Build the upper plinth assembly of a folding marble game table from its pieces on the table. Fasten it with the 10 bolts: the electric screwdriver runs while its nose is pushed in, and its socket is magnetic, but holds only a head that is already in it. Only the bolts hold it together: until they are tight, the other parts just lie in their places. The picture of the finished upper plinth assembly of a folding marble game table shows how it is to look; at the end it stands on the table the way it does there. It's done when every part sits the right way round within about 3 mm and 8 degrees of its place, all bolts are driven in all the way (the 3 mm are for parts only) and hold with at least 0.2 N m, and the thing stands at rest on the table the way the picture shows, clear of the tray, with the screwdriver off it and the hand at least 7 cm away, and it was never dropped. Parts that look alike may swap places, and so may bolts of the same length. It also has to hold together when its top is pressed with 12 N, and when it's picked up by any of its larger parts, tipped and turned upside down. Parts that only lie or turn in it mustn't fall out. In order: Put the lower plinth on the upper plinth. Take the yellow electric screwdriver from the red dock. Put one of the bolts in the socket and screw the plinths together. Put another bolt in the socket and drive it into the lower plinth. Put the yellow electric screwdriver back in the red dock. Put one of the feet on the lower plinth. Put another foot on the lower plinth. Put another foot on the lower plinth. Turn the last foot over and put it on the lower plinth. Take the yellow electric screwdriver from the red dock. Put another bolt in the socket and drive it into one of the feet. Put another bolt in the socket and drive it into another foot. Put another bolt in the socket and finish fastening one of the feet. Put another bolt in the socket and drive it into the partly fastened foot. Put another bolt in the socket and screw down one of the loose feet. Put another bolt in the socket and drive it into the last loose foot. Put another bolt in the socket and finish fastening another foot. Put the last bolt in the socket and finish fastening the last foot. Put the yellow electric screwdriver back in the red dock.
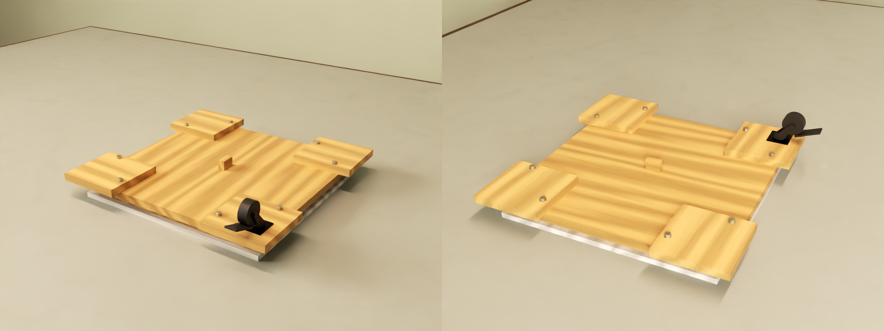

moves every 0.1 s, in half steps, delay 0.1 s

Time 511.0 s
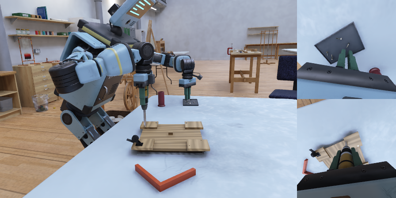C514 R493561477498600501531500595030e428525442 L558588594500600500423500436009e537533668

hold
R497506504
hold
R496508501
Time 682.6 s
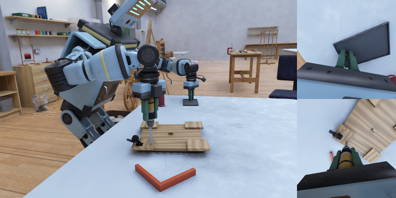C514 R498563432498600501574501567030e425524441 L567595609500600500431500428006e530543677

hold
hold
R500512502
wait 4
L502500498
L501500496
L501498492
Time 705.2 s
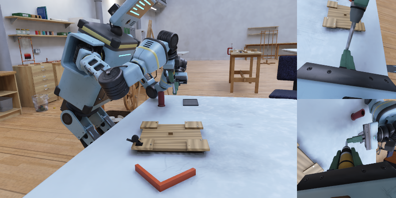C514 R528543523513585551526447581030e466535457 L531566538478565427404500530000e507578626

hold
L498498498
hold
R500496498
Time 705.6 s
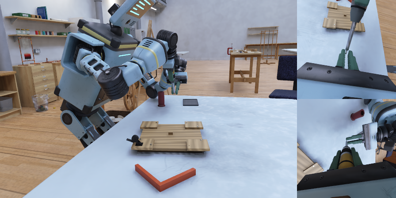C514 R527542523514585552525447581030e465535456 L531565537478565427404501529010e507578626

R499492494 L500496500
R499488480500502502500 L501494504
R499486464497506504500 L502490512500502500500
R500488443493510507500 L506486529503504496500
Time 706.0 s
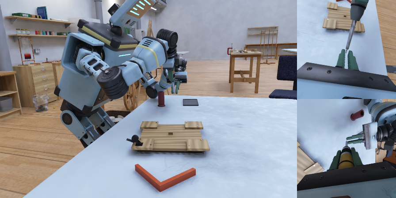C514 R527541521513585552526447580030e465534456 L531565537478564427404501530010e507578626

R501492423490514511500 L508480544503508490500
R503496408488520514500 L509478564507516481500e536482546
R505500398486522516500 L511476578510522475540e557464579
R505504396486524516500e475462478 L511476592512528469540e572444607
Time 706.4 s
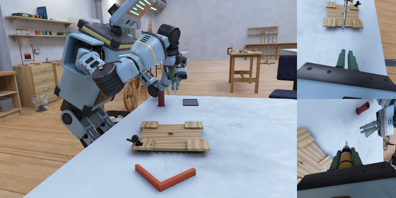C514 R527539506512589545538454580030e461530452 L533561547478568430407507536010e512576631

R505506394486526516500e475458480 L510478602513534465540e570430621
R505506394484526514500e480456483 L509480606515536466540e559418622
R507504392482524514500 L511482607517538466540e546410618
R509504392482526512500e493464493 L514482603517540468540e530412603
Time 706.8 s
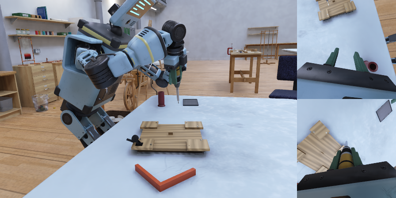C514 R528541483508594533558469576030e456522448 L535556568482580442422524557054e526562656

R507504394484526512500e495462495 L516480601518540470531e516418589
R506504390482526510500 L514478603518542472500e508416586
R506506390482526510500 L512476603518544474500e498418583
R507510392482526510500 L514478603520544477500e489424575
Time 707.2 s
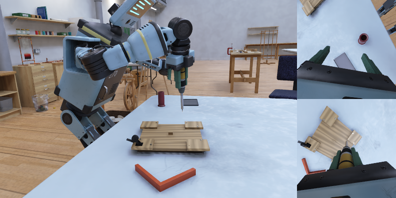C514 R530541459505598520573483566030e455515447 L538552590487590458449530581100e530543676

R509510396483526508500 L518478604521544477500e482424572
R507520408483524508500 L515480605521544479500e474430569
R505526420485520506500 L511478605521544483500e469436564
R504532442489514505500 L511478607522546485500e463440561
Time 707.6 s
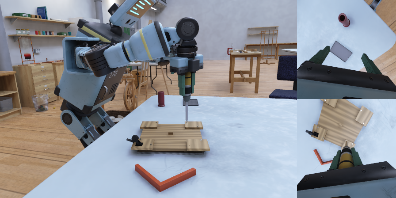C514 R531545437501600508585495552030e459512449 L541547612492597476483523596100e526527692

R503534464492508501500 L509478604522546485500
R503532482 L509480594520542489500e464466543
R501522494498502500500 L509484576517534492500e469468534
R500512500 L510486556513526494500
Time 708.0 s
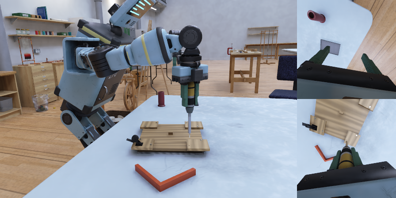C514 R532552428499600502589500546030e461514450 L543543634497600493517507598100e518517704

L507490539511516495500
R500502502 L503498521507508497500
hold
hold
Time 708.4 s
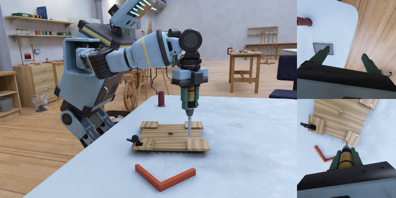C514 R532553428499600502589500545030e460515449 L544541643500600501531499595100e514514708

L500500500
hold
hold
hold
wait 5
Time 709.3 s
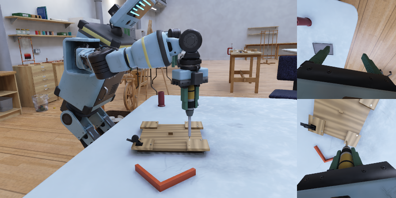C514 R532554428499600502589500545030e460515449 L544541643500600501531499595100e514514708

R500498500
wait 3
R500506500
R498516500
R496520499
R498514498
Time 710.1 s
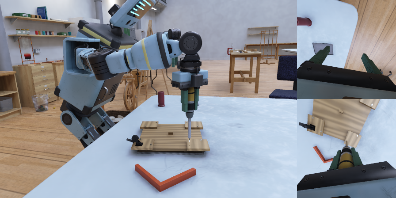C514 R532556428499600502589500545030e460516449 L544541643500600501531499595100e514514708

R498506498
hold
hold
hold
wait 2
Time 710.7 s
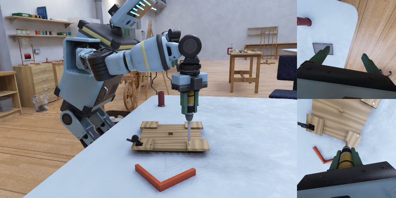C514 R531557428499600502589500545030e460517449 L544541643500600501531499595100e514514708

hold
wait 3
R500500500
R500502500
R500504502
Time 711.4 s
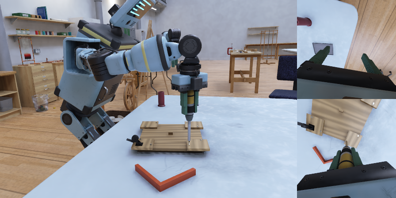C514 R531558428499600502589500545030e460517449 L544541643500600501531499595100e514514708

hold
R500500500
R500502500
hold
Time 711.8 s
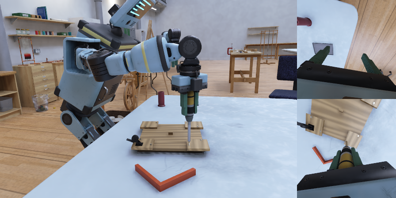C514 R531558428499600502589500545030e459517449 L544541643500600501531499595100e514514708

R500502500
R500502500
hold
R500500502
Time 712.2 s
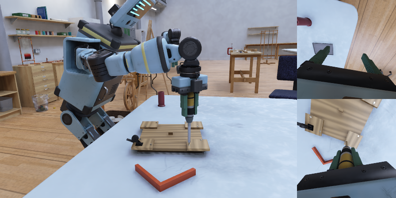C514 R531559428499600502589500545030e459517449 L544541643500600501531499595100e514514708

R500500502
R500500500
hold
hold
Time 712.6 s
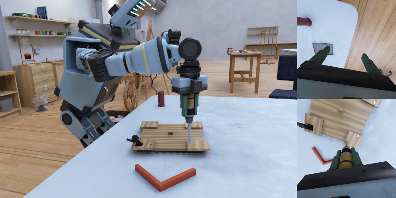C514 R531560428499600502589500545030e459518449 L544541643500600501531499595100e514514708

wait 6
R500502500
R500506500
R500510500
R498510502
R500512502
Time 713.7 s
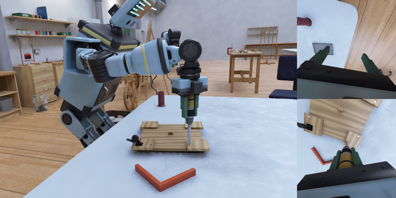C514 R531561428499600502589500545030e459518449 L544541643500600501531499595100e514514708

R500512500
hold
R500510500
hold
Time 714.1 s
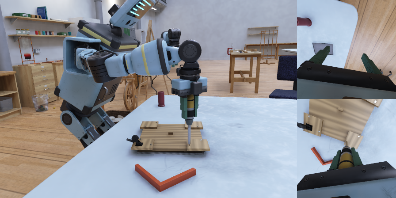C514 R531561428499600501589500545030e459518449 L544541643500600501531499595100e514514708

hold
hold
hold
hold
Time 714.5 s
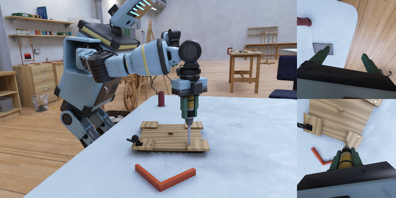C514 R531561428499600501589500545030e459518449 L544541643500600501531499595100e514514708

R500510500
hold
R500512500
hold
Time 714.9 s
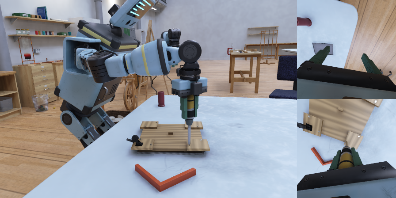C514 R531561428499600501589500545030e459518449 L544541643500600501531499595100e514514708

hold
hold
hold
R500512500
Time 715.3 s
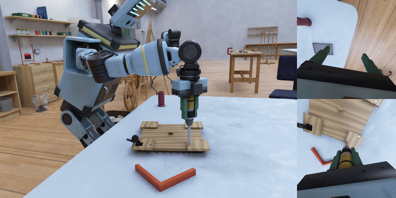C514 R531562428499600501589500545030e459519449 L544541643500600501531499595100e514514708

hold
hold
hold
hold
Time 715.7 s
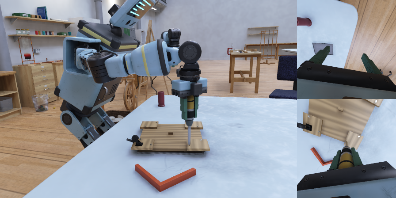C514 R531562428499600501589500545030e459519449 L544541643500600501531499595100e514514708

R500512500
hold
hold
hold
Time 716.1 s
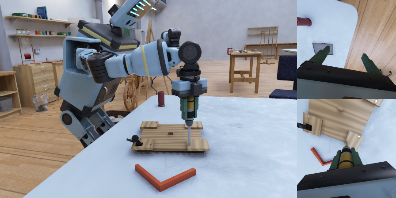C514 R531562428499600501589500545030e459519449 L544541643500600501531499595100e514514708

hold
R500512500
hold
hold
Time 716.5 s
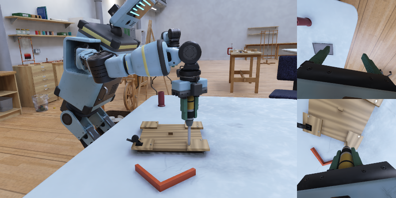C514 R531562428499600501589500545030e459519449 L544541643500600501531499595100e514514708

hold
R500512500
hold
hold
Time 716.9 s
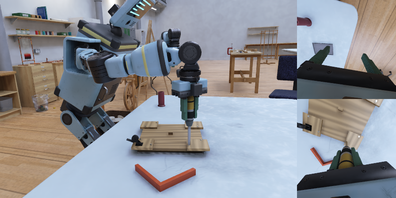C514 R531562428499600501589500545030e459519449 L544541643500600501531499595100e514514708

hold
R500512500
hold
hold
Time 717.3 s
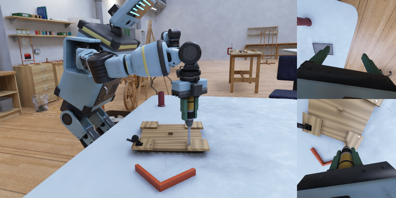C514 R531563428499600501589500545030e459519449 L544541643500600501531499595100e514514708

hold
R500512500
hold
hold
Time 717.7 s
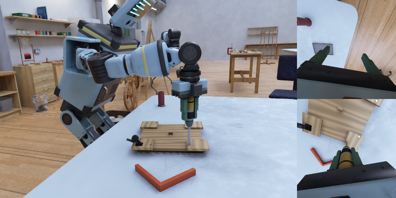C514 R531563428499600501589500545030e459519449 L544541643500600501531499595100e514514708

hold
hold
R500512500
hold
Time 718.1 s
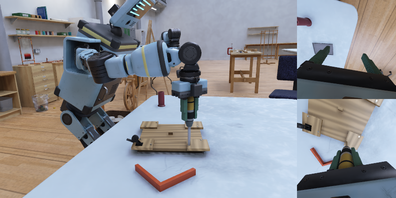C514 R531563428499600501589500545030e459519449 L544541643500600501531499595100e514514708

hold
hold
hold
R500512500
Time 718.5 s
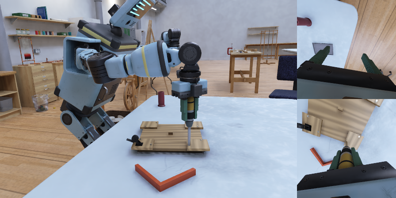C514 R531563428499600501589500545030e459519449 L544541643500600501531499595100e514514708

hold
hold
hold
hold
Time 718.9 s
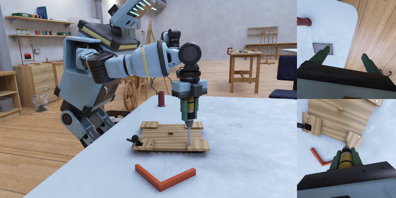C514 R531563428499600501589500545030e459519449 L544541643500600501531499595100e514514708

hold
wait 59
R500508500
R500500500
R500486500
